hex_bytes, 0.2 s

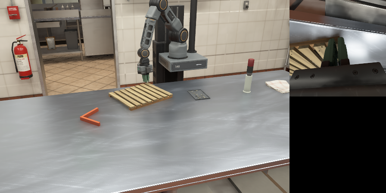R -4 595 1676, 7 99 -13, 82 1 57, 6. Base. Camera 638, -1 40 92, 100 2 0

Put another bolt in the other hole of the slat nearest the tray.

821805815807728802FFA800800800
